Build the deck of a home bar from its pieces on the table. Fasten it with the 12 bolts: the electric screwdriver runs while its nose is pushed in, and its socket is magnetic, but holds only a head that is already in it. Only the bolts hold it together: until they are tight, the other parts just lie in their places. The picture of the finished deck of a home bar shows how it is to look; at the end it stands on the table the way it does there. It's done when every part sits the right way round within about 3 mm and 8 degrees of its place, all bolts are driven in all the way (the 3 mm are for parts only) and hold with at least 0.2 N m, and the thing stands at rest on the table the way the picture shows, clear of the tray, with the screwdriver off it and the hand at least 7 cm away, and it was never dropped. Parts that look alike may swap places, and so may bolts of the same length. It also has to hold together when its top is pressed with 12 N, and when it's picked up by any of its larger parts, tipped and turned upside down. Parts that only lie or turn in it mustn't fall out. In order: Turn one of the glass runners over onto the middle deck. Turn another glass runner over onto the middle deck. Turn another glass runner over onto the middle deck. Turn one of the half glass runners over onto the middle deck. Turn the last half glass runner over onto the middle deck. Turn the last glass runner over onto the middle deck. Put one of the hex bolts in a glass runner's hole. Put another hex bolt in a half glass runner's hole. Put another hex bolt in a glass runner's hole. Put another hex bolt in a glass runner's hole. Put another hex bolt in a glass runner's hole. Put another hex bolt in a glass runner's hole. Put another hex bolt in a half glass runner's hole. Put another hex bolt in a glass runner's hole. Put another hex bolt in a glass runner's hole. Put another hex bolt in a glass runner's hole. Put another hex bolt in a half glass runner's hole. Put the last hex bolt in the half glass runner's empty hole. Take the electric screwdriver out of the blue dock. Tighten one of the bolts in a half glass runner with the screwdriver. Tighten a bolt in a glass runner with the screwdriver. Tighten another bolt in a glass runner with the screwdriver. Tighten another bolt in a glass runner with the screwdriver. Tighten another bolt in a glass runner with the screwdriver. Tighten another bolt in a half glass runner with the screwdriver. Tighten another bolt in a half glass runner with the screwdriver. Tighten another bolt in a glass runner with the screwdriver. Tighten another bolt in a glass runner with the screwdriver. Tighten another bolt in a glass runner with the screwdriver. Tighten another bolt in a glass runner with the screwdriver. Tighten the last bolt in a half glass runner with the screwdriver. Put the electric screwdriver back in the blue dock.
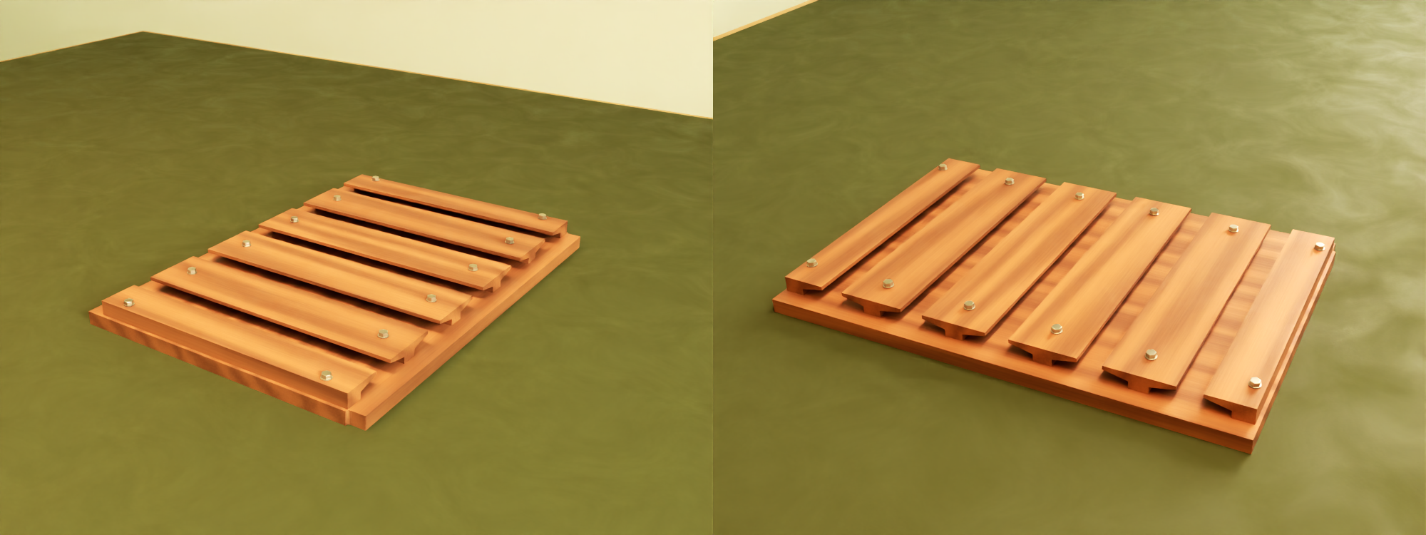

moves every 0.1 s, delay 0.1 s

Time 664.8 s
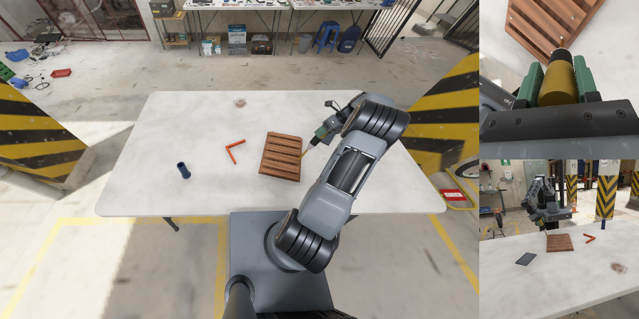C557 R595648377454589501579540546038e576569311

R484477505508500487500
R481483506509500485500
R479492506509501484500
R479498506509500485500
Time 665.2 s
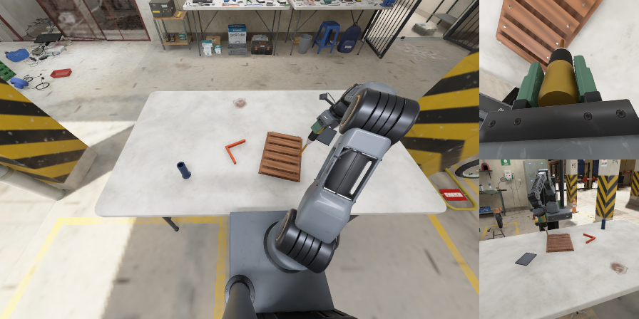C557 R589641379473595512585518549038e567559306

R484504504507500489500
R491507502504500493500
R496505501
R499501500500500499500
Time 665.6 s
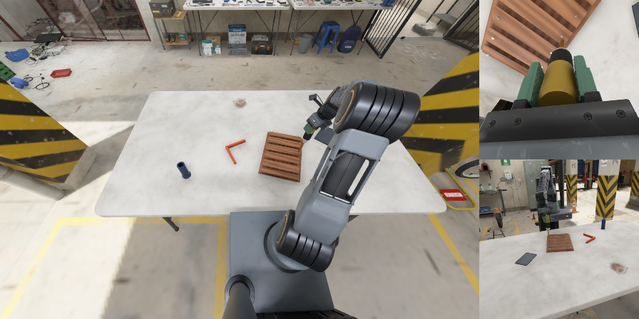C557 R583643381487597521587501550038e560553302

hold
hold
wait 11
R500499501
R499499503
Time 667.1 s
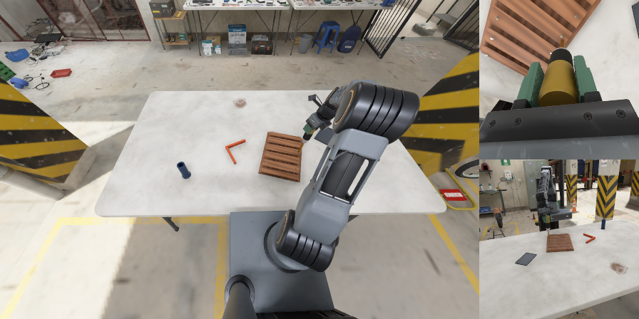C557 R583643381487597521587501550038e560553302

R497499504
R497500504
R497500504
R498500503
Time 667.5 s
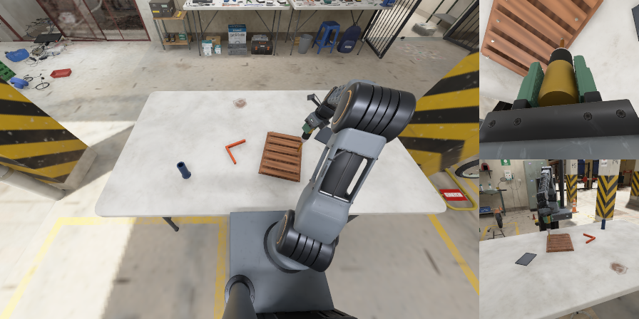C557 R582644382487597520587501550038e560554303

R499499502
hold
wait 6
R499498500
hold
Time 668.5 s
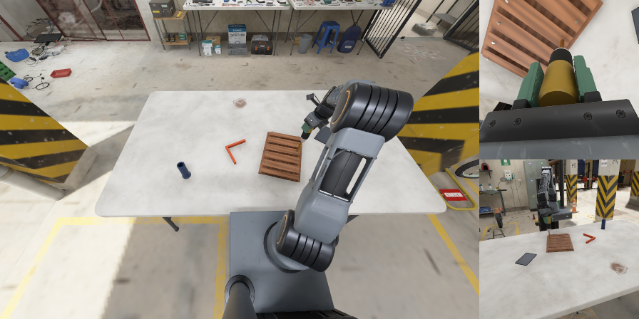C557 R581644383487597521587501550038e559554304

hold
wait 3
R500500499
R500501499
R501502499
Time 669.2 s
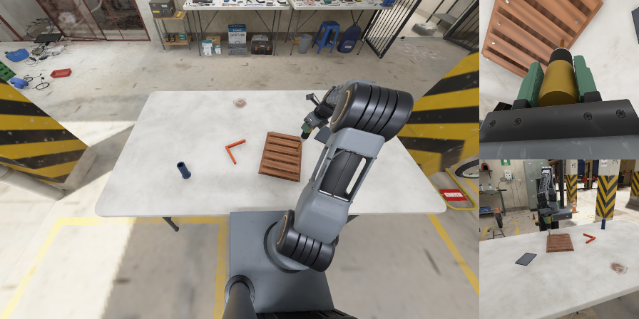C557 R581644383487597521587501550038e559554304

hold
R502500499
R502500500500500499500
hold
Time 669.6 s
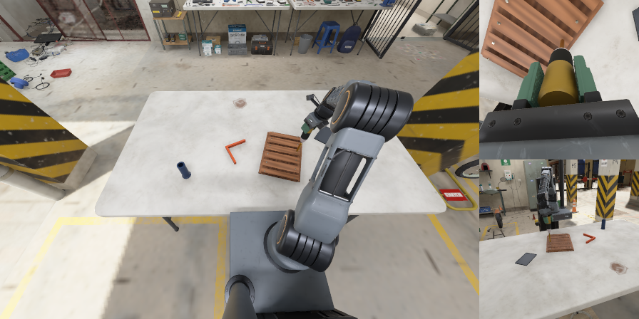C557 R581644383487597521587501550038e560554304

R501501500
R500502500
R499503499
hold
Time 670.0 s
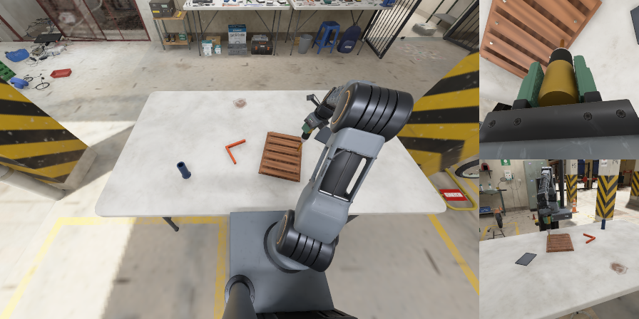C557 R582644383488597521587500550038e560554304

R500502500
hold
hold
hold
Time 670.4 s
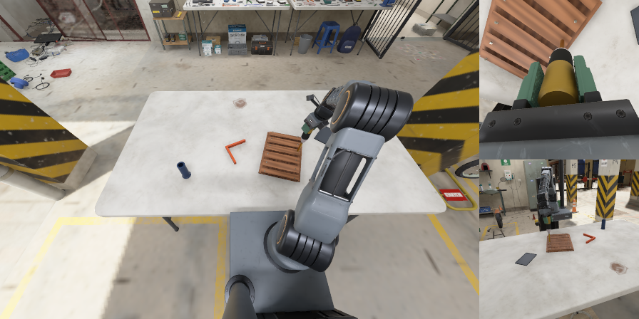C557 R582645383488597521587500550038e560555304

hold
hold
hold
hold
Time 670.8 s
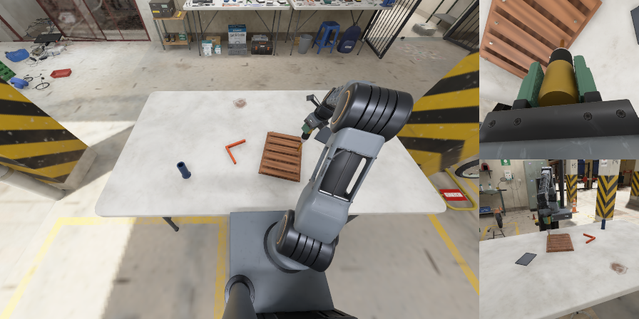C557 R582645383488597521587500550038e560555304

R499503500
hold
hold
hold
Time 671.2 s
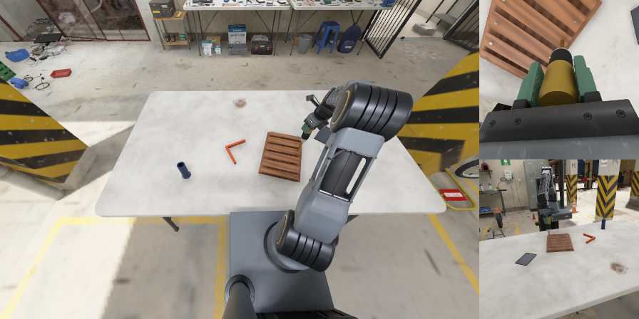C557 R582645383488597521587500550038e560555305

hold
hold
hold
hold
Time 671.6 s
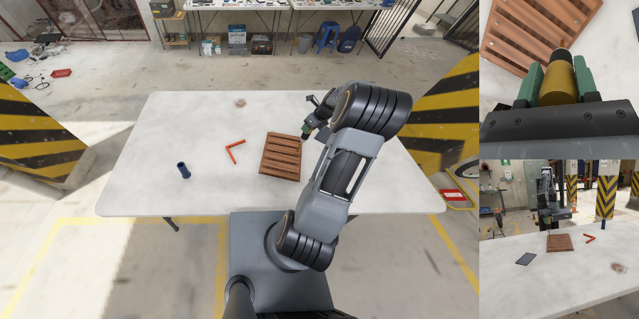C557 R582645383488597521587500550038e560555305

hold
hold
R501502500
R500503500
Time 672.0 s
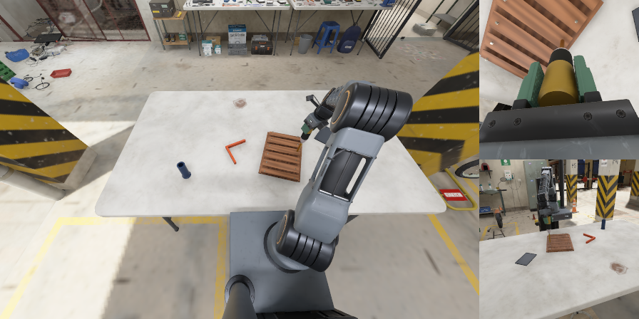C557 R582645383488597521587500550038e560555305

R500504500
hold
hold
hold
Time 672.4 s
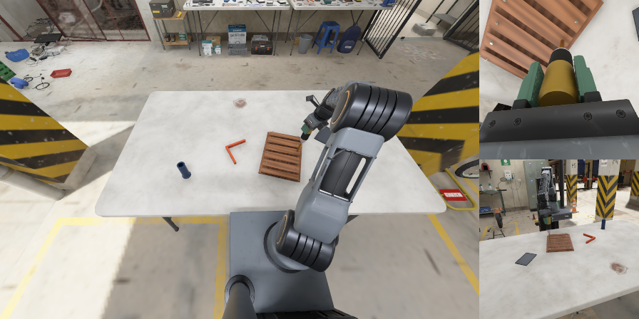C557 R582645383488597521587500550038e560555305

hold
R500504500
hold
hold
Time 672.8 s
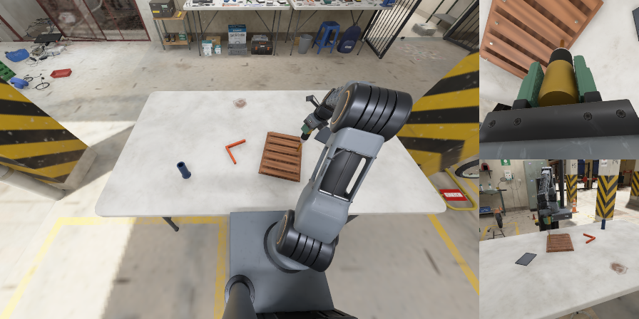C557 R582646383488597521587500550038e560555305

hold
hold
hold
R501503501
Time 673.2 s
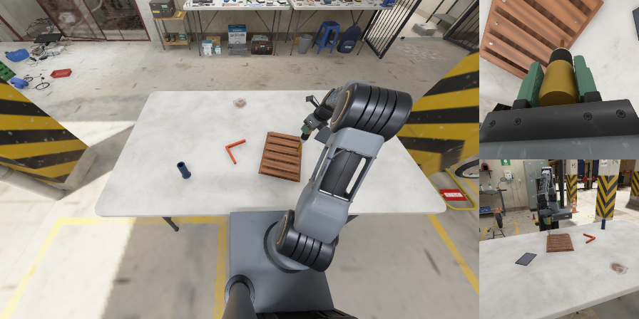C557 R582646383488597521587500550038e560555305

hold
hold
R500503500
hold
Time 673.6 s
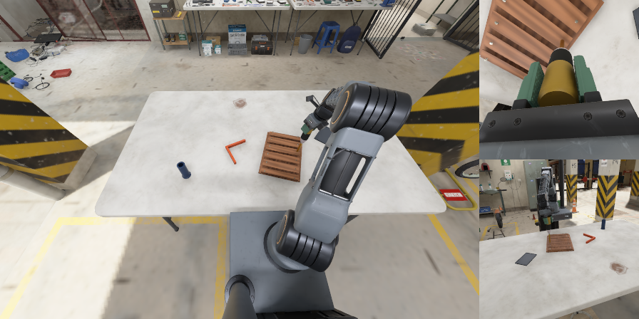C557 R582646383487597521587501550038e560555305

hold
hold
R500504500
hold
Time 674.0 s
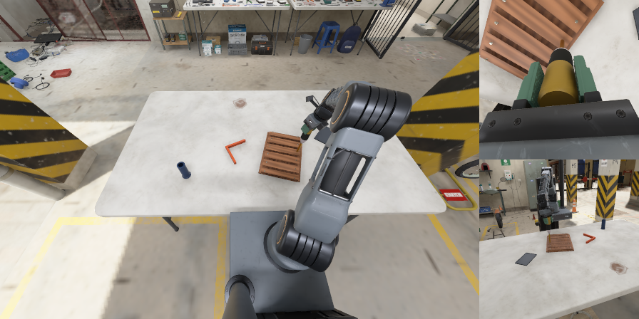C557 R582646383488597521587500550038e560555305

hold
hold
hold
hold
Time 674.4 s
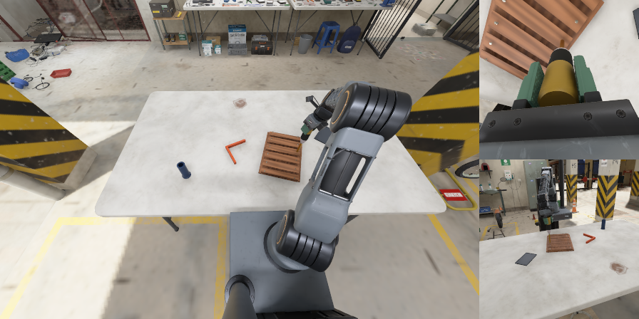C557 R582646383488597521587500550038e560555305

hold
R500504500
hold
hold
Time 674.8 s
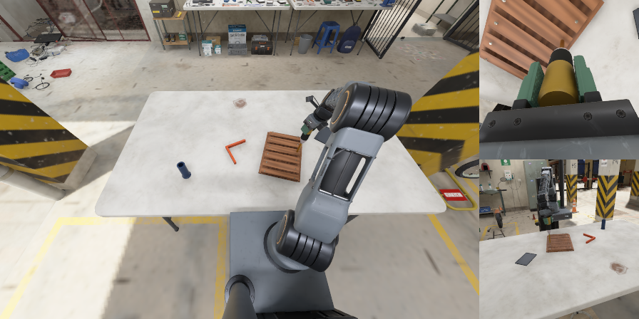C557 R582646383488597521587500550038e560555305

hold
hold
hold
hold
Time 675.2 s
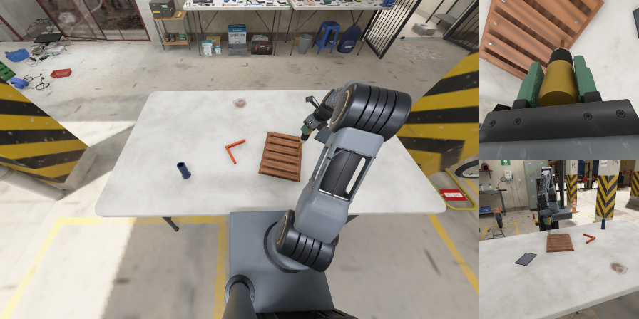C557 R582646383488597521587500550038e560555305

hold
hold
R501504501
hold
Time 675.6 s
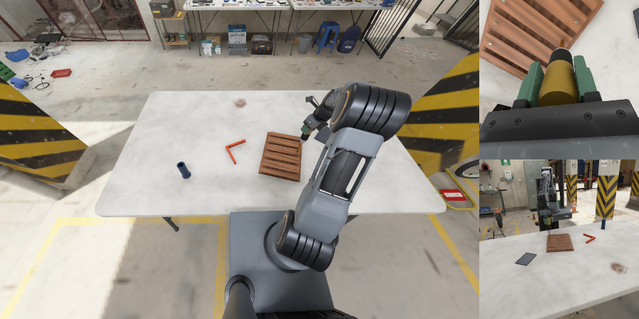C557 R582646383488597521587500550038e560555305

hold
R500503500
hold
hold
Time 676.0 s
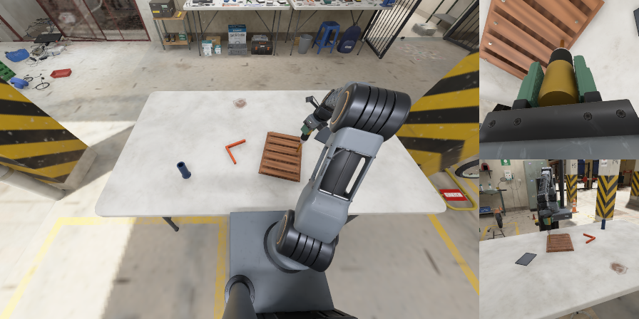C557 R582647383487597521587501550038e560555305

hold
R500503500
hold
hold
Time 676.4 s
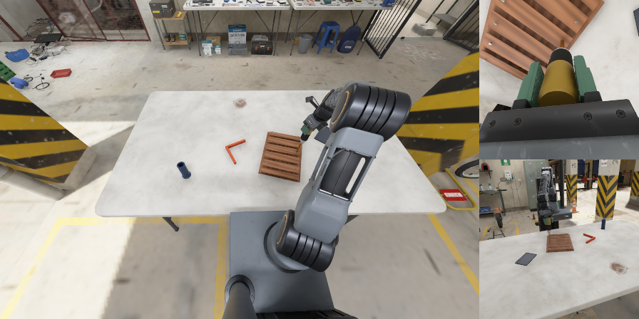C557 R582647383488597521587500550038e560555305

hold
hold
R500504500
hold
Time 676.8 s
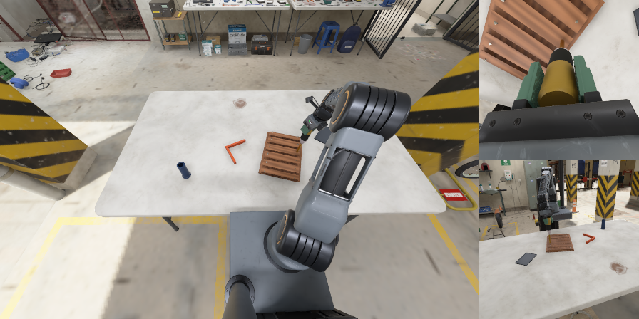C557 R582647383488597521587500550038e560555305

hold
hold
R501503500
R501504500
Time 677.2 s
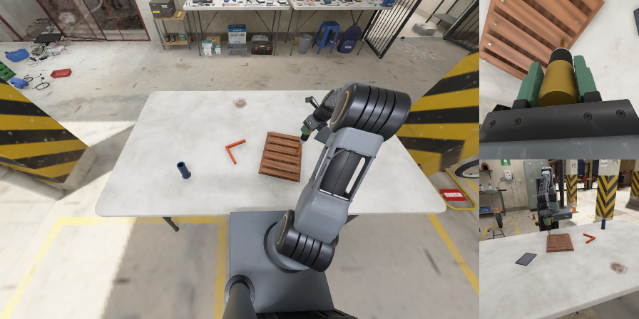C557 R582647383488597521587500550038e560555305

hold
hold
hold
hold
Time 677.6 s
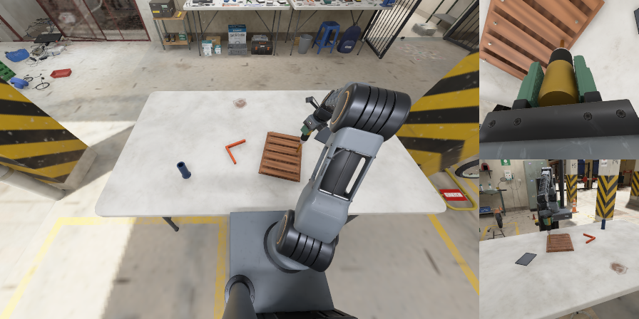C557 R582647383487597521587500550038e560555306

hold
hold
hold
hold
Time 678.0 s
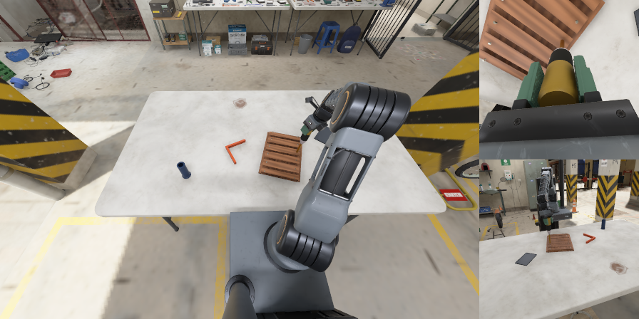C557 R582647383487597521586500551038e560555306

hold
hold
hold
hold
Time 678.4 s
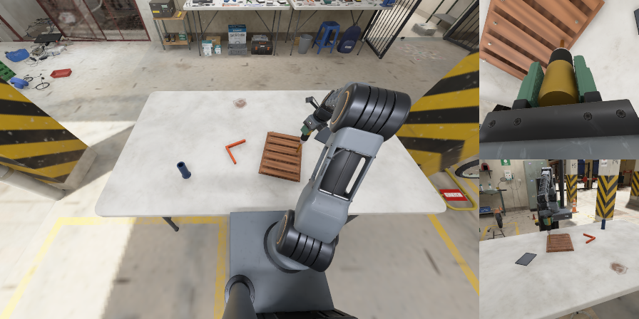C557 R582647383487597521587500550038e560555306

hold
hold
hold
hold
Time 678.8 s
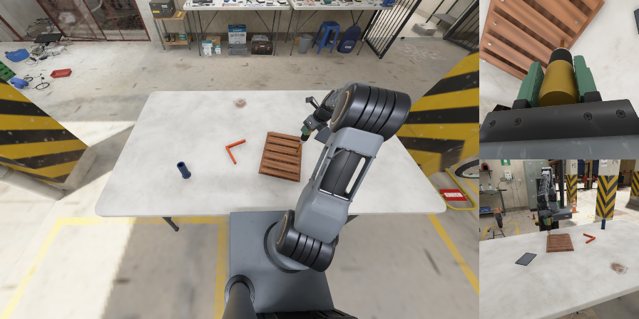C557 R582647383487597521587500550038e560555306

R500500500
R503498502499500501500
R513499508496500507500
R523501514493500512500
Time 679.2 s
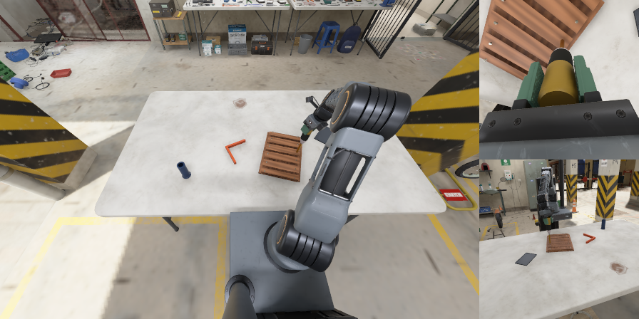C557 R582646384487597521586501550038e560555306

R527503517492500515500
R527504516492500515500
R526505515493501514500
R524505513494501513500
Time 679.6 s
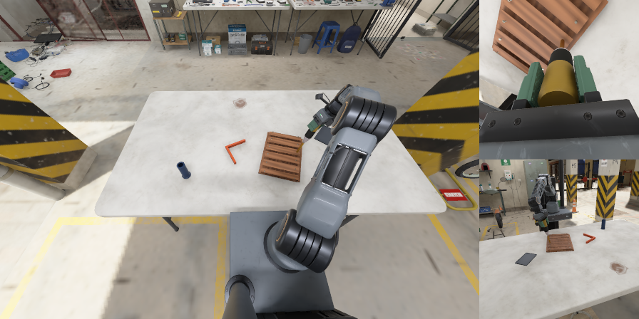C557 R592648389466594507583527548038e571571315

R515500507497500508500
R507496502499500503500
R503493496
R504495493
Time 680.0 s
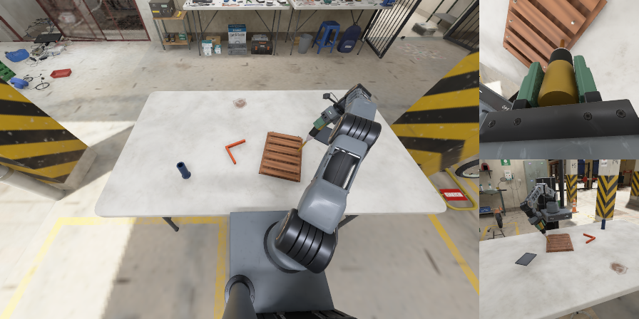C557 R598649393454589501579540546038e578587321

hold
R501498498
hold
R500499500500500501500
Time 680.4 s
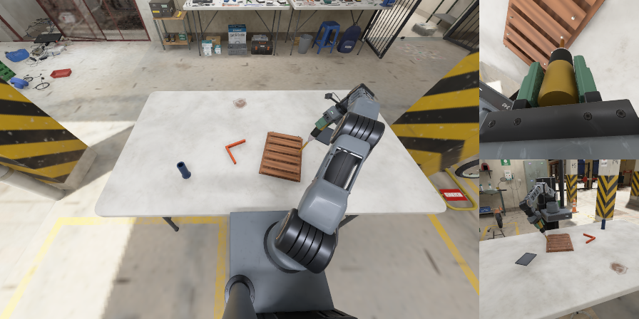C557 R599648391454589501579540545038e579585320

hold
hold
hold
hold
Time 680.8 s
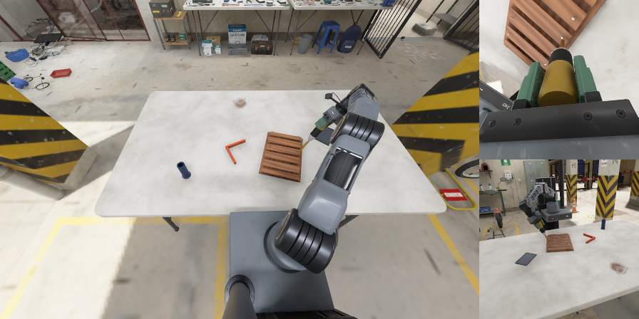C557 R599648391453588501579541545038e579585320

hold
hold
hold
hold
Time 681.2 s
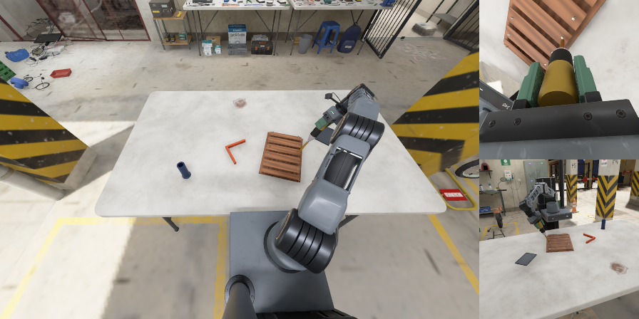C557 R599648391453588501579541546038e579585320

hold
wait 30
R498493500501500498500
R493483503504500493500
R487478505507500489500
